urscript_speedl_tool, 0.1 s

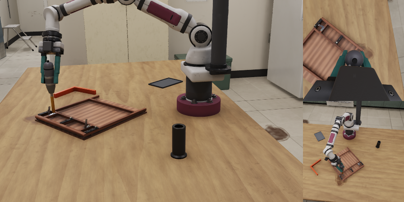R -375 343 1246, -5 92 -39, -99 0 12, 36. Camera 1254, -1 33 95, 100 2 0

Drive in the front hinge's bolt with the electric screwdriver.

speedl(in_tool([0.000, 0.000, 0.000, 0.00, 0.00, 0.00]), a=5)
rq_move(255)
